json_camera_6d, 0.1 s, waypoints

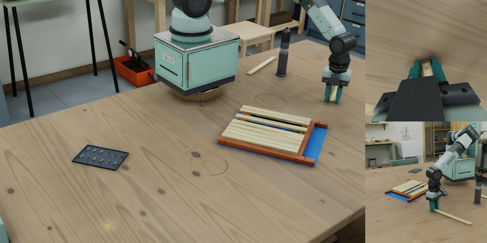R 575 -85 1674, 0 87 50, -89 -23 39, 28. Camera 778, 0 -87 -50
{"arm": {"position": [0.575, -0.085, 1.674], "rotation": [-0.452, 0.444, -0.773, -0.892, -0.226, 0.392], "gripper": 0.028}}

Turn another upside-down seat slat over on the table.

{"arm": {"position": [0.575, -0.087, 1.675], "rotation": [-0.452, 0.444, -0.774, -0.892, -0.226, 0.392], "gripper": 0.040}}
